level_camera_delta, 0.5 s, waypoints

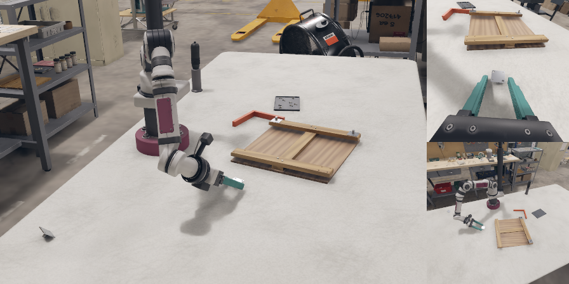R 26 641 1152, 57 57 59, 72 0 -69, 46. Camera 1419, -1 41 91, 100 4 0

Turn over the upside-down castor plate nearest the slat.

R500500500500500501455
